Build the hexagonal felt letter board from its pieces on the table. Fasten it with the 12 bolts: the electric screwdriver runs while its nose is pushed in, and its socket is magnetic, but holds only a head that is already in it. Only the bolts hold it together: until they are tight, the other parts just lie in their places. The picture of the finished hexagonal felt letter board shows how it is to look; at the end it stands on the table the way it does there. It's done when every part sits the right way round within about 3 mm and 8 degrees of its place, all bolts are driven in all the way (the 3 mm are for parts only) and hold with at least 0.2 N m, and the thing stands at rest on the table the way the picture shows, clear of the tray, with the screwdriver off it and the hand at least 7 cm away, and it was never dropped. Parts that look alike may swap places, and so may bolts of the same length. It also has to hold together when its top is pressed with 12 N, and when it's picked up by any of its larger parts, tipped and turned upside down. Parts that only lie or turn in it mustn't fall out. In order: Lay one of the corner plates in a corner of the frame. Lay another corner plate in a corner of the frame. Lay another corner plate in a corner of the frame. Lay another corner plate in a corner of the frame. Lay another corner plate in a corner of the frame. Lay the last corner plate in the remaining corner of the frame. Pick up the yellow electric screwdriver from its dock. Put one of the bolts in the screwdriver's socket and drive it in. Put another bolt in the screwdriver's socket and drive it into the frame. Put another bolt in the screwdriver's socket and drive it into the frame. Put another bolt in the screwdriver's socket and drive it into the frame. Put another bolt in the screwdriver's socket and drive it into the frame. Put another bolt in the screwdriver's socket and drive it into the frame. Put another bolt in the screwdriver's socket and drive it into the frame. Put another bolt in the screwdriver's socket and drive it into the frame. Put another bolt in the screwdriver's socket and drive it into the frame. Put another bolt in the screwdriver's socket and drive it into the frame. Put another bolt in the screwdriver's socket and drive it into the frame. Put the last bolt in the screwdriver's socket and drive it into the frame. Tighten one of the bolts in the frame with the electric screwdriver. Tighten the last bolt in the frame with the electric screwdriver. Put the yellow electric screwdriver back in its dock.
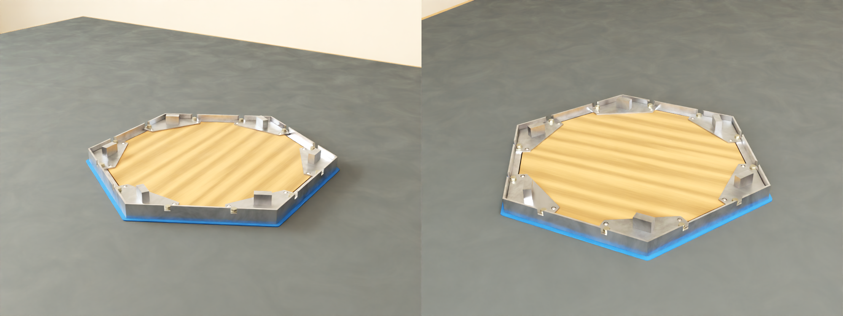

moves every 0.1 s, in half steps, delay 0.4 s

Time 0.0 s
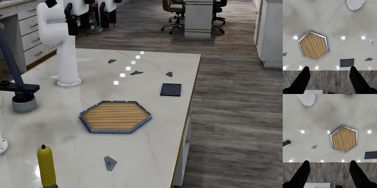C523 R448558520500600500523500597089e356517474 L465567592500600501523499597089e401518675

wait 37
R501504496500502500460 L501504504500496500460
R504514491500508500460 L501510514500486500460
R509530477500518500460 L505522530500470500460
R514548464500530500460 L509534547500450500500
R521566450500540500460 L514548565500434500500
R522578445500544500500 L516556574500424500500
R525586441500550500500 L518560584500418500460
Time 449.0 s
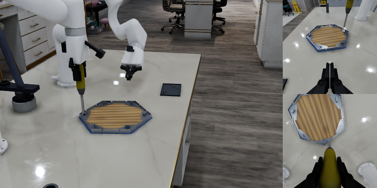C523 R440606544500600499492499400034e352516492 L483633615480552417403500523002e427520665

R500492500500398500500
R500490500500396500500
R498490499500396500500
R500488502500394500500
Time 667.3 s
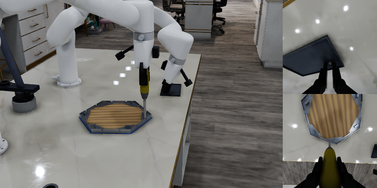C523 R502610542501600501519499598034e404526503 L527650613472594519443500418012e458542640

L487480505494500493500
L491490506497500495500
hold
L500498500
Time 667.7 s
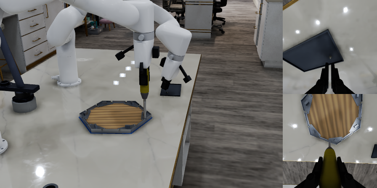C523 R502610542501600501519499598034e404526503 L526645614475596516443499418006e454537642

hold
hold
hold
hold
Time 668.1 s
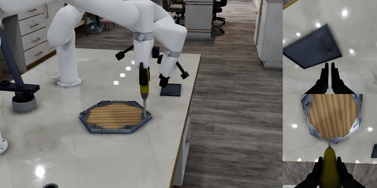C523 R502610542501600501519499598034e404526503 L524643614478596515443500418006e451534643

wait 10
R500500500 L502506500
R500502500 L504514499
R500504500 L505526497500502500500
R498504500 L505528497
L503522497500502500500
L504514499
L504512499
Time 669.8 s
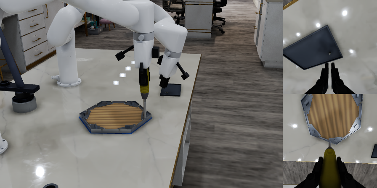C523 R502611542501600501519499598034e404526504 L525645614477596515443500418006e453536643

L502510500
hold
L500504500
hold
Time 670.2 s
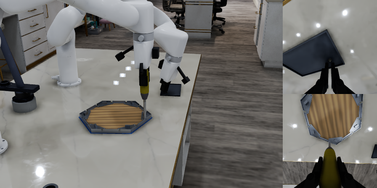C523 R502611542501600501519499598034e404526504 L526649614478596515442500418006e454537642

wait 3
R500506498
R500508498
R500512498499500502500
R498514499
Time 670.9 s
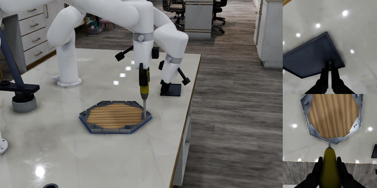C523 R502611542501600501519499598034e404526503 L526650614478596515442500419006e455538642

R498514499
hold
hold
hold
hold
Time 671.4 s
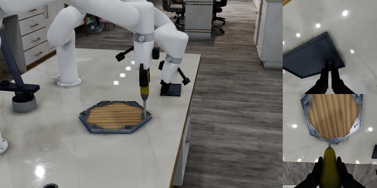C523 R502611542501600501519499598034e405527504 L526650614478596515442500419006e455538642

hold
hold
hold
R496510499
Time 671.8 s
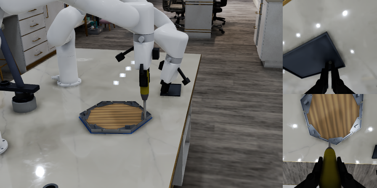C523 R502612542501600501519499598034e405527504 L526650614478596515442500419006e455538642

hold
hold
hold
hold
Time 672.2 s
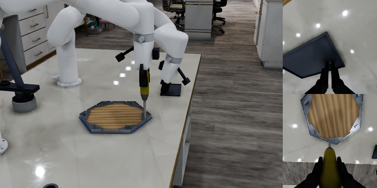C523 R502612542501600501519499598034e405527504 L526650614478596515442500419006e455538642

hold
R496510499
hold
R496510499
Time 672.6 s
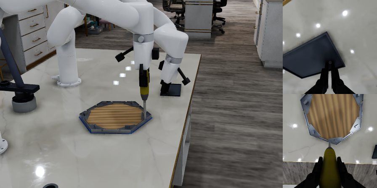C523 R502612542501600500519499598034e404527504 L526650614478596515442500419006e455538642

hold
hold
R498512499
hold
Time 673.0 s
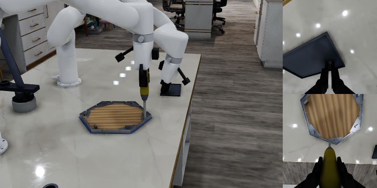C523 R502612542502600500519499598034e404526504 L526650614478596515442500419006e455538642

R496512499
R496510499
R495508497
R498502499
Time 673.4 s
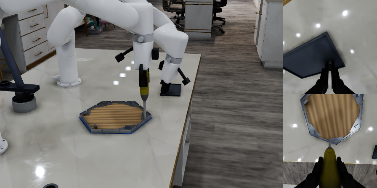C523 R502612542502600500519499598034e404526504 L526650614478596515442500419006e455538642

R500498498500500502500
R500498500
R500498500
hold
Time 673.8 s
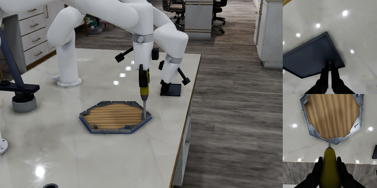C523 R501612542502600500519499598034e404526504 L526650614478596515442500419006e455538642

hold
R500500500
hold
hold
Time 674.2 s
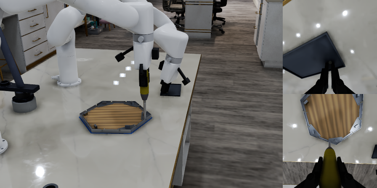C523 R502611542501600501519499598034e404526503 L526650614478596515442500419006e455538642

hold
hold
hold
R500504500
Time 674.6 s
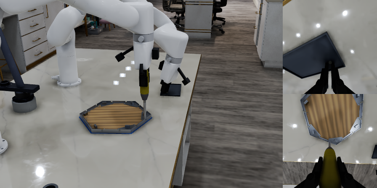C523 R502611542501600501519499598034e404527503 L526650614478596515442500419006e455538642

R500508500
R500512500
R498512500
hold
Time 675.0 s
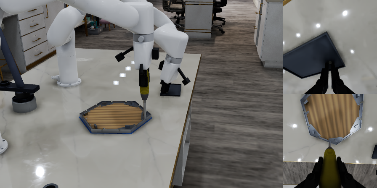C523 R502611542501600501519499598034e404526503 L526650614478596515442500419006e455538642

hold
hold
R498504500
R498498500
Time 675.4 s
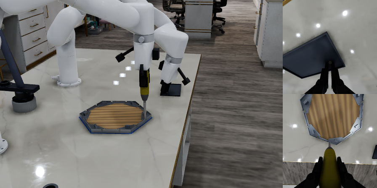C523 R502612542501600500519499598034e405527504 L526650614478596515442500419006e455538642

R498494499
hold
R500500498
hold
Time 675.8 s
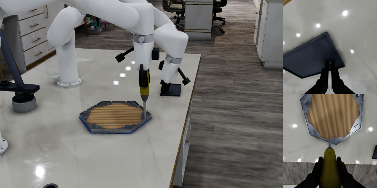C523 R502612542501600500519499598034e405527504 L526650614478596515442500419006e455538642

hold
R500500500
hold
hold
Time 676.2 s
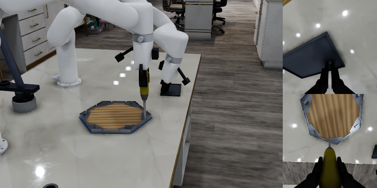C523 R502612542501600501519499598034e404526503 L526650614478596515442500419006e455538642

hold
R500500500500506500500
R500500500500544500500
R500498500500586500500
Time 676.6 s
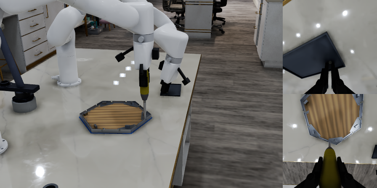C523 R502611542501600501519499598034e404527503 L526650614478596515442500419006e455538642

R498498500500606500500
R500498500500608500500e494500518
R500498500500606500500
R500498500500606500500
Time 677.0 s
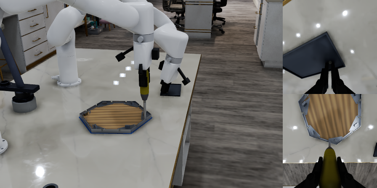C523 R502612542501600501531499595034e404527504 L526650614478596515442500419006e455538642

R500498500500610500500
R500498500500608500500
R500498500500608500500
R498498500500608500500
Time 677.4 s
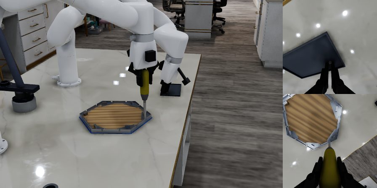C523 R502612542501600499589499545034e403526507 L526650614478596515442500419006e455538642

R500498502500608500500
R500498502500608500500
R500496502500608500500
R500496500500610500500e496502517
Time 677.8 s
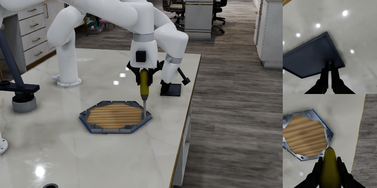C523 R502611542501600498594499467034e403527509 L526650614478596515442500419006e455538642

R500496500500608500500
R500496500500608500500
R500496500500608500500
R500496502500608500500
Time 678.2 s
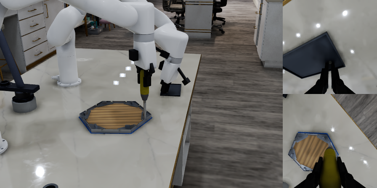C523 R502612541499600498541498409034e403527511 L526650614478596515442500419006e455538642

R500496502500610500500
R500496500500610500500
R500496500500610500500
R500496500500608500500e492504518
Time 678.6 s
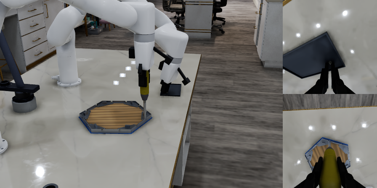C523 R502612541498600499454499411034e402528515 L526650614478596515442500419006e455538642

R502496500500608500500
R502496500498608500500
R502496500498608500500
R500496500498604500500
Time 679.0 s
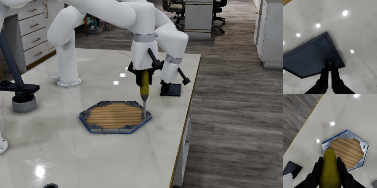C523 R502612541498600500407499462034e401528516 L526650614478596515442500419006e455538642

R500498498500562500500
R500502498500522500500
R500510498
R500516498498500500500
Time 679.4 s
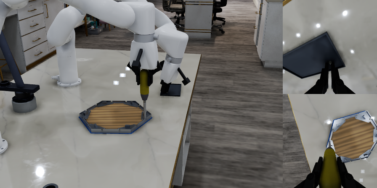C523 R502612542499600501409499541034e400529520 L526650614478596515442500419006e455538642

R498508499
R496494499
R498492499
R498496499
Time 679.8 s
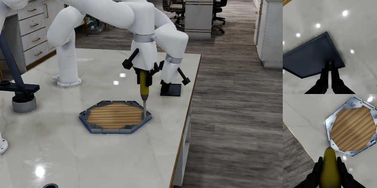C523 R502612542499600502424498565034e400529521 L526650614478596515442500419006e455538642

hold
hold
hold
hold
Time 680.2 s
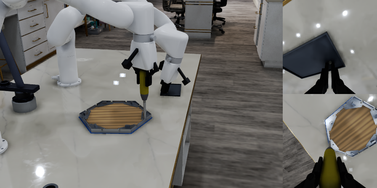C523 R501611542500600502424499565034e399529521 L526650614478596515442500419006e455538642

hold
hold
hold
hold
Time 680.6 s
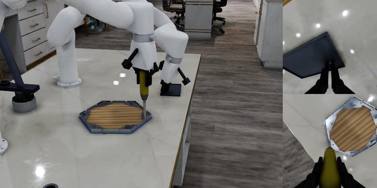C523 R501611542500600502424499565034e399529521 L526650614478596515442500419006e455538642

hold
hold
hold
hold
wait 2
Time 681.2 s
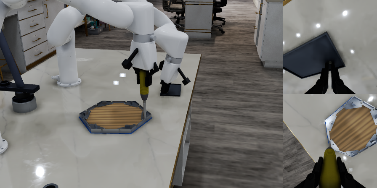C523 R501611542500600502424499565034e399529521 L526650614478596515442500419006e455538642

hold
hold
hold
hold
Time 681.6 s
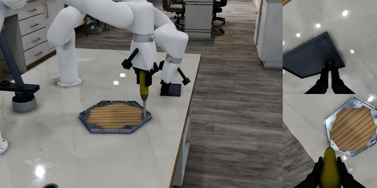C523 R501611542500600502424499565034e399529521 L526650614478596515442500419006e455538642

hold
hold
hold
hold
